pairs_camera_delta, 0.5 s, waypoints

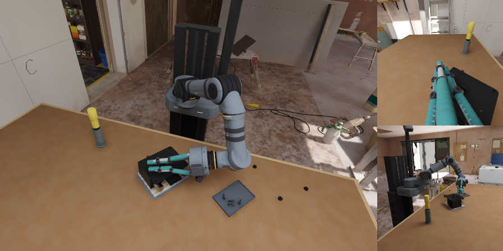R -129 138 705, -99 9 11, -7 -97 23, 14. Base. Camera 704, 8 -77 -63

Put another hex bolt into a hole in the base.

position x=-11 y=+15 z=+18 rotation rx=-7.0 ry=-0.9 rz=+2.5 grip=-5 | base forward=+0 left=+0 turn_left=+0.0
